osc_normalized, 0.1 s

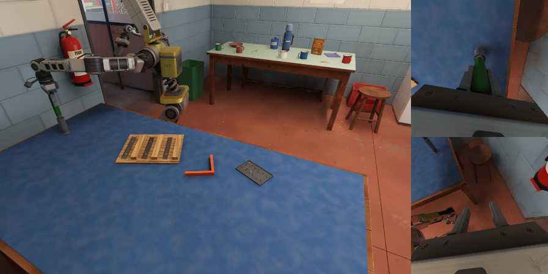R 427 -220 282, 32 56 -76, 87 -50 0, 45. L 466 498 190, 0 1 -100, 79 -61 -1, 28. Base. Camera -531 1539 734, 13 -83 -55, -99 -15 -1

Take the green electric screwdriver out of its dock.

[0.000, 0.000, 0.000, 0.000, 0.000, 0.000, 0.19, -0.001, 0.002, 0.129, 0.000, 0.000, 0.000, 1.00, 0.000, 0.000, 0.000]
